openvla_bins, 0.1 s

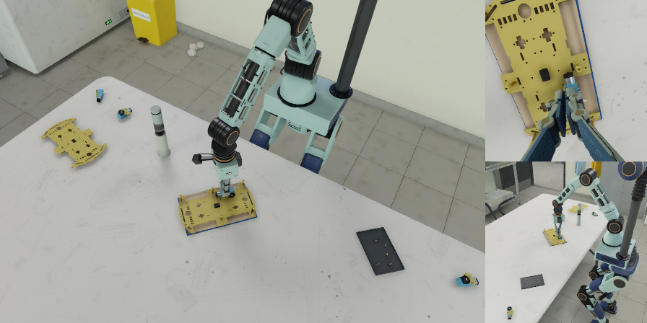R -58 95 1234, -2 63 78, -31 -74 60, 2. Base. Camera 1830, 3 -63 -77

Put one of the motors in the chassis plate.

128 128 127 127 127 129 4 128 128 128
